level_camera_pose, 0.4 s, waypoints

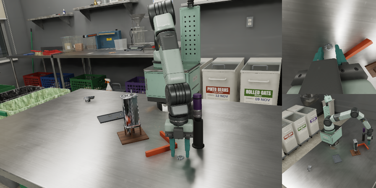R 102 459 732, 0 100 0, -97 0 22, 40. Camera 480, -3 29 96, 100 9 0
R526615433500600500403500522040

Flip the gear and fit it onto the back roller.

R526617433500600500403500522040
